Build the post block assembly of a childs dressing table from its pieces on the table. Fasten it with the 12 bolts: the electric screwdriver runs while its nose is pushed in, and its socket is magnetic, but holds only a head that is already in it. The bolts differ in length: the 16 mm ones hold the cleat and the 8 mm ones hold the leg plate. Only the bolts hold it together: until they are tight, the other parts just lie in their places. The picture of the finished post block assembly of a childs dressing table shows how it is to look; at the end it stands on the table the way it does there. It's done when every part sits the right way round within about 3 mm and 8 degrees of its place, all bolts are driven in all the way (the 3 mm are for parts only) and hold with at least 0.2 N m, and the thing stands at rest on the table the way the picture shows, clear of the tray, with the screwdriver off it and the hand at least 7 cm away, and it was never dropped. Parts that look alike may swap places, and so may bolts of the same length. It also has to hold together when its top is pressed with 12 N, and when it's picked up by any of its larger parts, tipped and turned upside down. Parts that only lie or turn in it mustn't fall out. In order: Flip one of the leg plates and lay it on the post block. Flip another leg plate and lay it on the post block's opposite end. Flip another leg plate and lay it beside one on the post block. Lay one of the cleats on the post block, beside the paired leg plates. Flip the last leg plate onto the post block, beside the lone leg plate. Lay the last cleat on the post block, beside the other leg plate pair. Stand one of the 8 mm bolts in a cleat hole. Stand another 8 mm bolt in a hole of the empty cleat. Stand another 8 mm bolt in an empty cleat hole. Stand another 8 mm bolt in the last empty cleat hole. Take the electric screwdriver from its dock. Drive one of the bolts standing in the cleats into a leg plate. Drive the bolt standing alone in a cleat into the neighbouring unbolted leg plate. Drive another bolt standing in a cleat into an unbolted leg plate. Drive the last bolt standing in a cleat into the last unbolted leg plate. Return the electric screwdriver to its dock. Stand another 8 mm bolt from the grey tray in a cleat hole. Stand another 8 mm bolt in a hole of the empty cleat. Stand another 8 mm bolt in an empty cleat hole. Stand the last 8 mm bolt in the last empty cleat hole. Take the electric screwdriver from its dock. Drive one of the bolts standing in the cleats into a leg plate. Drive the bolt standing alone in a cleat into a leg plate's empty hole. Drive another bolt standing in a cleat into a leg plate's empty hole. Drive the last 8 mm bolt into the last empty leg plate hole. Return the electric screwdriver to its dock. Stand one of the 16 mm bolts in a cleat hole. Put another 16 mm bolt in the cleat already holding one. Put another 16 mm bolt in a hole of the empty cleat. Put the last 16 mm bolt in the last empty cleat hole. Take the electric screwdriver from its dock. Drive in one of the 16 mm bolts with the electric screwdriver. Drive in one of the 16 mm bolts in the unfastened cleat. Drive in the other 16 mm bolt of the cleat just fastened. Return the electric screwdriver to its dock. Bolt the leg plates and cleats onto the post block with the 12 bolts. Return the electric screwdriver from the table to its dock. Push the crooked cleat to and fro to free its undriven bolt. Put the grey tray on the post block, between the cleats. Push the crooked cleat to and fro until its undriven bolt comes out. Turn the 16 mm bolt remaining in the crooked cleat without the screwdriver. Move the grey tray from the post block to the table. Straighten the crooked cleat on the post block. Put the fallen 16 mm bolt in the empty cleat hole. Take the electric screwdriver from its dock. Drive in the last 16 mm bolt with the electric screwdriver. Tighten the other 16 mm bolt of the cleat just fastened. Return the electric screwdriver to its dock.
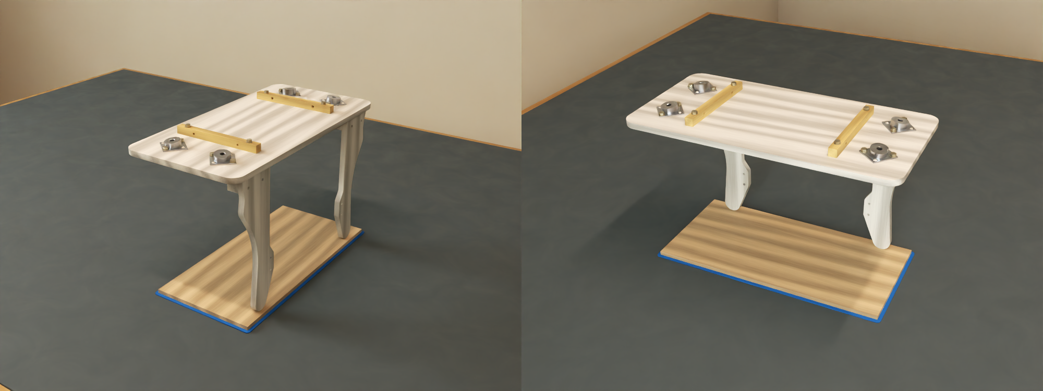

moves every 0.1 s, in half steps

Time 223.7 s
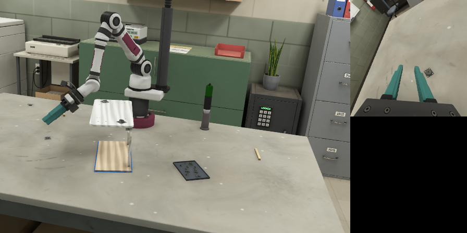C519 R375644626432563462509558581031

R503512473483508468500
R505516476486510468500
R505518479488512467500
R505520479489512466500
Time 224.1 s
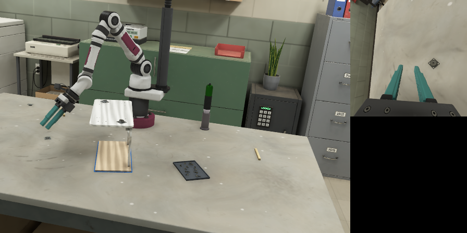C519 R376648622446574461529561574031

R507520482492512466500
R506520488495514466500
R502520493498516467500
R502520496501516467500
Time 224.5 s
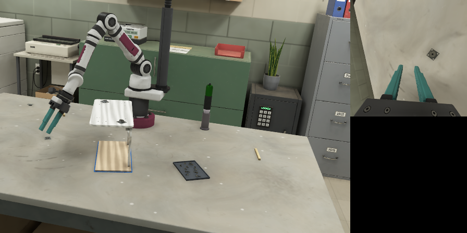C519 R377652620461585464551552568031

R504518499503516468500
R504514505506518468500
R502512513509520471500
R498510521511522472500
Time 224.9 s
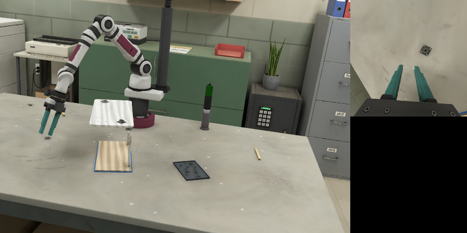C519 R377655622476593473570536562031

R496508525511522472500
R497506530514524475500
R497504532516524478500
R496498535517526480500
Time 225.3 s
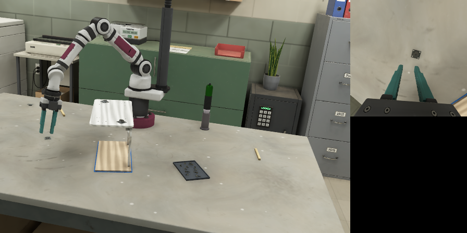C519 R376656628490599486585516551031

R496496535516526481500
R495498534515524484500
R495504531515522486500
R497510522511516492500
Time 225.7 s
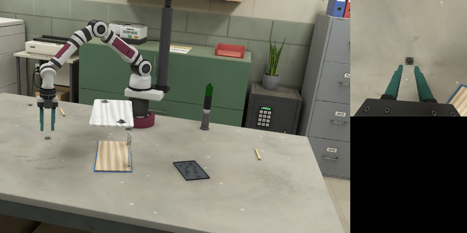C519 R375656634498600497592503538031

R498514514508510497500
R498516507
R498512501502502499500
R500506500
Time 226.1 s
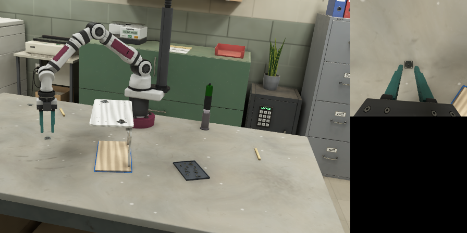C519 R375659636501600501594499533031

hold
R500500500
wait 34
R500502500500500500494
R500504500500498500500
R498508501500496500500
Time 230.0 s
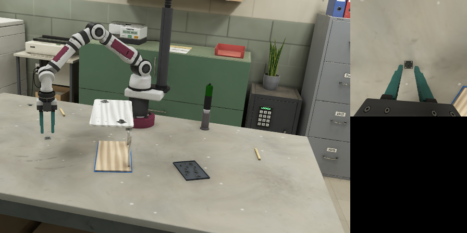C519 R375659636500600501594499534031

R498514501500494500504
R500518500500492500500
R500522500500490500500
R500520500500492500500
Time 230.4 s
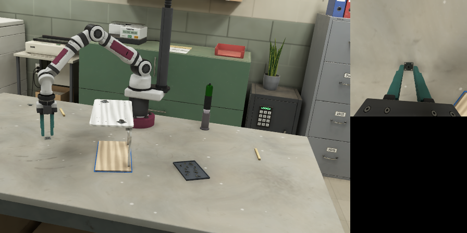C519 R375662636501600501592499538025

R500514500500494500500
R500508497
R500504497500498500500
hold
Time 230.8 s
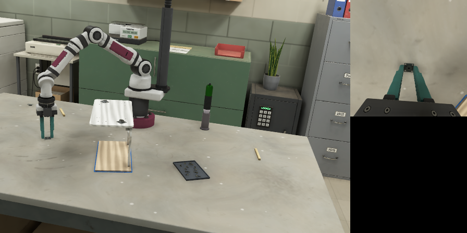C519 R375665636501600501591499542025

hold
R500500500500500500487
hold
hold
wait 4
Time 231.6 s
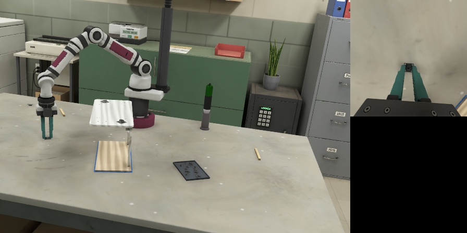C519 R375665636501600501591499542017

hold
R500500500500500500492
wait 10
R498494501
R498486501
R503474498498502501500
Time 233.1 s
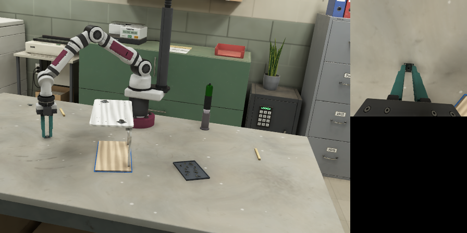C519 R375664636501600501591499542017

R507462492498504501500
R514446482497508502500
R521432472498512504500
R530424463496516505500
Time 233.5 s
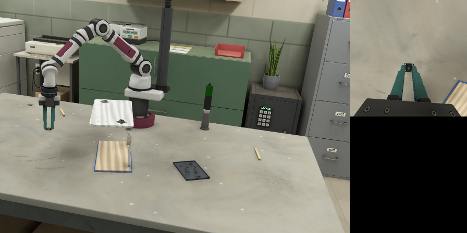C519 R378651632497600499593503536017

R537420455494518505500
R541418452491520504500
R546418451490522503500
R551420455488522501500
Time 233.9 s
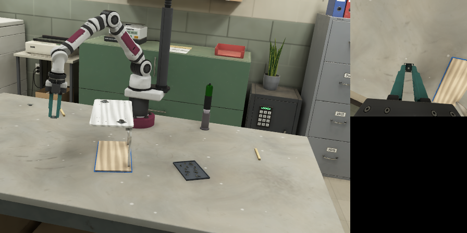C519 R387634622493599493597509521017

R558420457488522501500
R563420458488524501500
R570424463489526498500
R576432471489526496500
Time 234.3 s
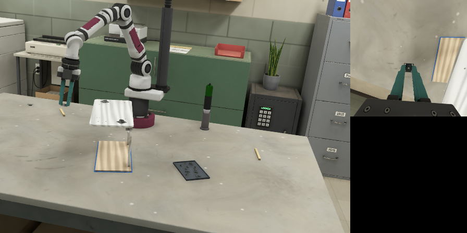C519 R399619615489599487599511505017

R581440482490526493500
R588450494493526490500
R596458506496528488500
R599470516500530487500
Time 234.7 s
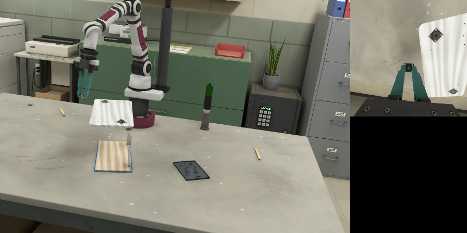C519 R420607614491598483598506482017

R601482525503530488500
R600496538508528487500
R597506550511528484500
R588514559514528485500
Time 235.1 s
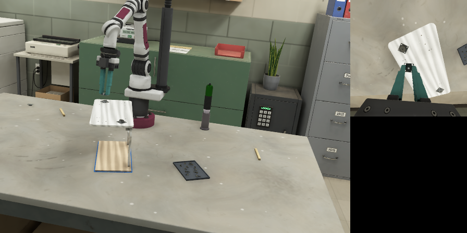C519 R440607623496599489592499462017

R582518564516526488500
R568524559516522491500
R550528547512518493500
R529530533509512496500
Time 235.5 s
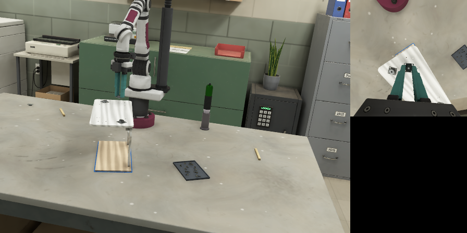C519 R452612634499600498585499448017

R514528519
R506522508503502498500
R501514502
R500508500
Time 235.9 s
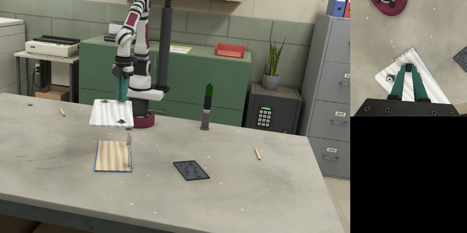C519 R453616636501600500585499447017

hold
hold
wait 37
R500502500
R500504500500502500500
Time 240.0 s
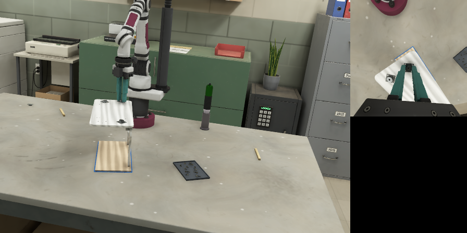C519 R453616636501600500585499447017

R500506500
R500506500
R500506500
hold
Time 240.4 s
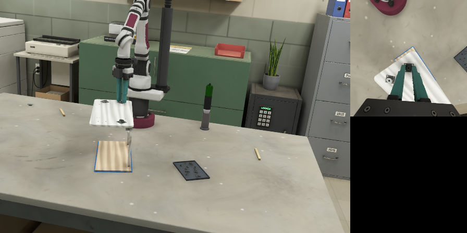C519 R453617636500600500584499446017

R500504500
R500504500500502497500
hold
hold
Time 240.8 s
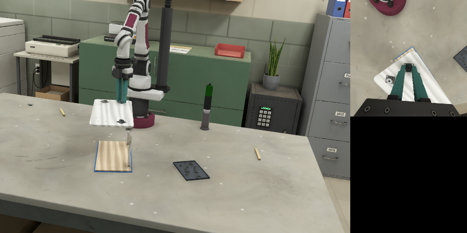C519 R453617636502600500584499446017

hold
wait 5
R500502500500500500515
hold
hold
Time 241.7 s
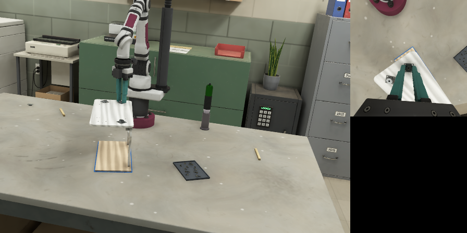C519 R453618636501600500584499446026

hold
hold
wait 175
R500492500
R498482497
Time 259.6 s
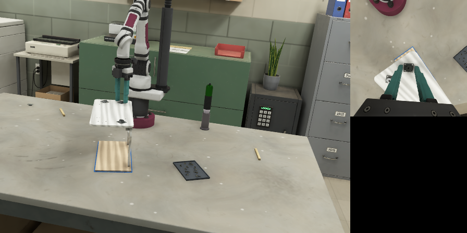C519 R453617636501600500584499446032

R492470493497498502500
R482460489495498506500
R461456481494498512500
R439462478495496516500
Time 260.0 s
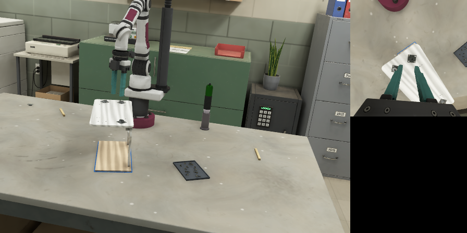C519 R447608632496600496585501447032

R414476489500492520500
R397490502505490524494
R390504517512490526500
R390514529519490526500
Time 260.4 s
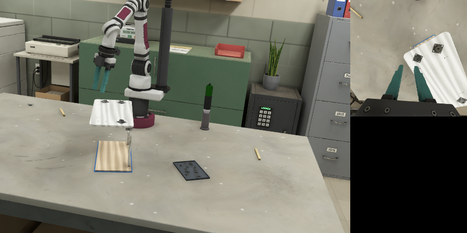C519 R426607633481598500587517454026

R396526545524490522500
R402534555527490520500
R410536564530488517500
R420536570534488515500
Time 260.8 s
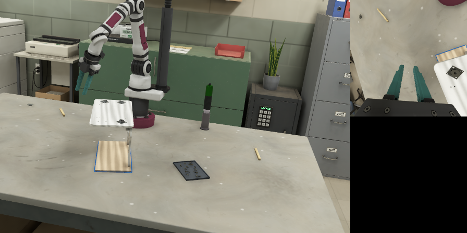C519 R407614645469594517587535466026

R428536574536488511500
R436538578538486507500
R442538580537486503500
R446538582537486500500
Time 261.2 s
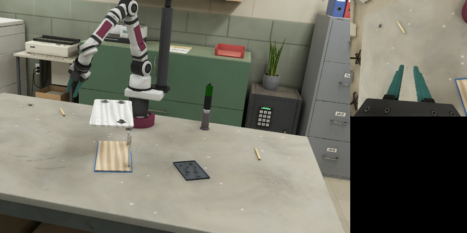C519 R393621661464586536588544484026

R449538583536486498500
R454540582536484495500
R458540581537484493500
R464538579536484491500
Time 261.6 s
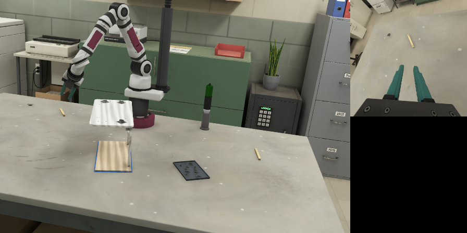C519 R384628675462577551591542502026

R468538578533484488500
R472540576532484486500
R476542572531484485500
R480542570531482482500
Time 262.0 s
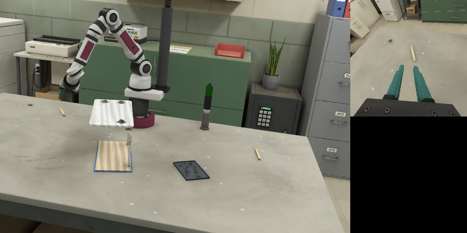C519 R377638692463567565593528523026

R483544568529482479500
R484548566526482478500
R486552562523484481500
R488554554520486480500
